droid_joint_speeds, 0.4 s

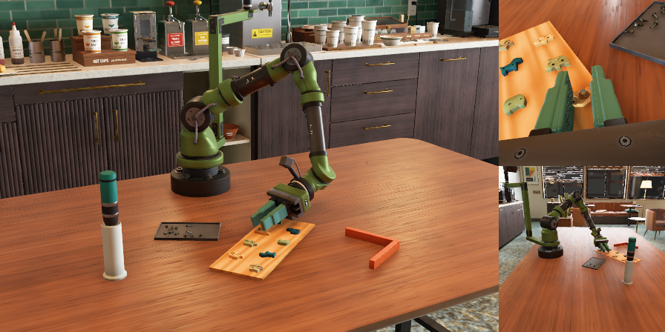R joints -10 56 -28 112 -72 70 -47, 262 -272 34, -47 -83 -31, -87 50 0, 22. Camera 664 -1599 605, -29 91 -30, 95 31 0

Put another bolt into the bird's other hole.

[0.24, -0.30, 0.04, -0.04, 0.23, 0.11, -0.56, 0.73]
